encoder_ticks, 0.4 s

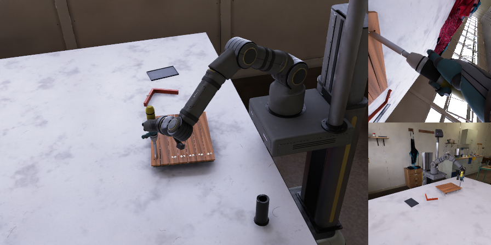R joints -20 50 7 80 -82 78 49, 569 22 937, -17 -91 -38, 98 -17 -5, 0, tips 57 80 66, 17 26 62, 4 23 52. Torso joints 533. Base. Camera 614 1220 1802, -10 -80 -59, -98 17 -6
1821,2617,2133,2955,1118,2938,2611,0,57,80,66,17,26,62,4,23,52,533,0,0,2048

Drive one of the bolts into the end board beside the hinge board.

1822,2608,2134,2968,1120,2935,2618,0,54,80,67,18,25,57,4,27,49,533,0,0,2048
